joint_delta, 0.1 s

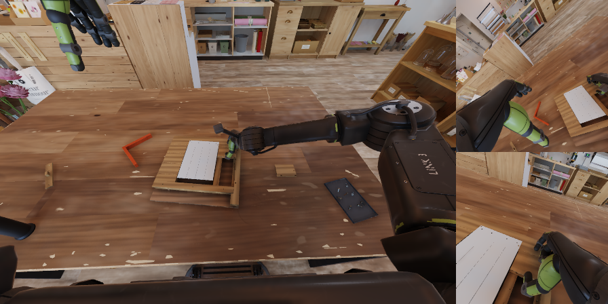R joints 91 28 -111 106 -140 55 -64, 519 -13 41, 5 38 -92, 99 -14 -1, 32, tips 16 15 108, 16 80 109, 6 44 70, -10 41 62, -21 39 56. L joints 113 45 -56 102 85 -116 53, 420 219 437, 0 0 -100, -100 0 0, 96, tips 15 12 123, 21 -106 124, 4 -106 125, -13 -107 122, -28 -104 102. Torso joints 325. Base. Head -2 50. Camera 100 -2 529, 64 -2 -77, -4 -100 0

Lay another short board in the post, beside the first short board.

R524505510512532510486499t501501500i500500500m500500503r500500503l500500502 L500500500501500500501500 B500500500 E500500
